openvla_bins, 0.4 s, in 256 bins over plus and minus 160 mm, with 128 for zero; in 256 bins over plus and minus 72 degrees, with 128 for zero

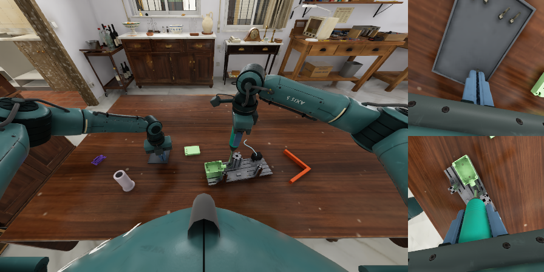R 113 8 483, -1 70 71, 9 -71 70, 36. L -201 107 667, -1 71 71, 97 -17 18, 2. Base. Head 0 45. Camera 563, 0 -71 -71

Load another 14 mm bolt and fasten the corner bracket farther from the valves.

128 126 126 128 128 128 1 128 126 127 128 128 128 0 128 128 128 128 128
